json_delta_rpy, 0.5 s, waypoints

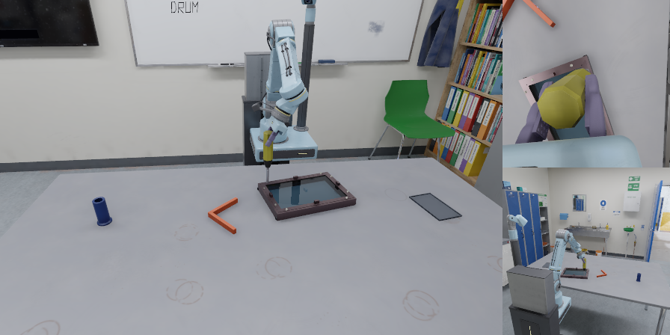R 529 -117 971, 3 -49 -87, -100 -4 -1, 34. Base. Camera 1552 -289 1414, -87 10 -48, 11 99 0

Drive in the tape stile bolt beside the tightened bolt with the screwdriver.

{"arm": {"position": {"x": -0.6, "y": 0.5, "z": -4.2}, "rotation": {"roll": 0.3, "pitch": 0.4, "yaw": 0.0}, "grip": 0.34}}
